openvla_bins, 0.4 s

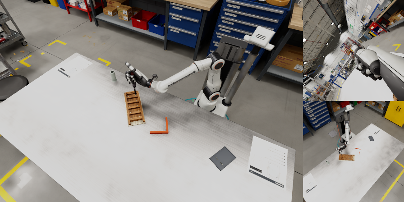R -215 -164 1191, -95 21 -25, -31 -79 53, 0, tips 79 141 111, 31 54 86, 7 51 77, -17 53 67, -39 54 86. Base. Camera 1847, 0 -63 -78

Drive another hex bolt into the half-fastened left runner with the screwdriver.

128 131 132 128 128 128 0 128 128 128 128 128 128 128 128 128 128 128 128 128 128 128 128 128 128
